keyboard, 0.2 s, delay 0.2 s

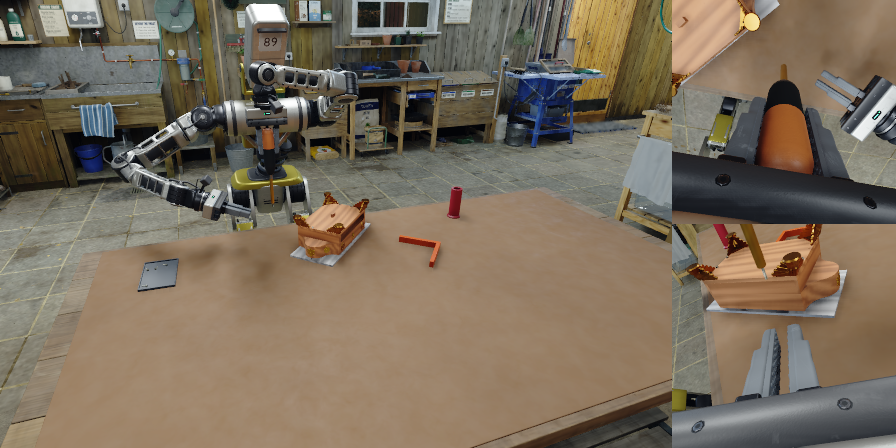R -280 530 1173, 95 30 2, 0 6 -100, 9. L -197 331 1181, 0 100 0, -96 0 -28, 33. Base. Camera 1407, 0 44 90, 100 0 0

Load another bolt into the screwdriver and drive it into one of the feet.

R> a40 f10 s21 i4 e3 j13 z7 L> d41 r2 s16 x33
